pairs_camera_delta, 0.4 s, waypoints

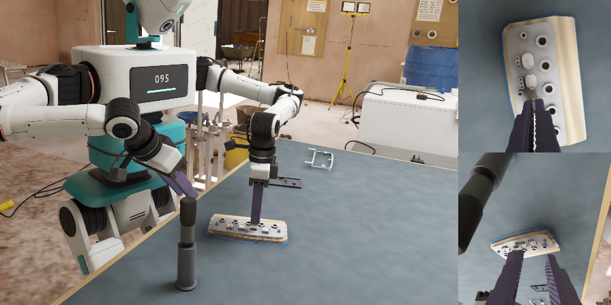R -99 91 922, 37 59 71, -75 -26 61, 32. L 71 175 1079, -6 94 33, 12 -32 94, 4. Base. Camera 566, 6 -94 -33

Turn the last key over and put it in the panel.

R: position x=+0 y=+0 z=+0 rotation rx=+0.0 ry=+0.0 rz=-0.1 | L: position x=-1 y=+2 z=+1 rotation rx=-0.2 ry=-0.2 rz=+0.0 grip=-4
